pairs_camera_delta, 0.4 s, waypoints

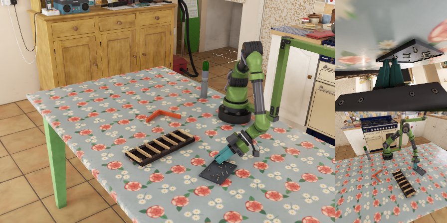R 209 195 1434, -77 63 11, 23 43 -88, 6. Camera 814, 2 -90 -43

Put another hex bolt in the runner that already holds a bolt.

position x=-35 y=-38 z=-11 rotation rx=-6.9 ry=+5.8 rz=-4.1 grip=-6
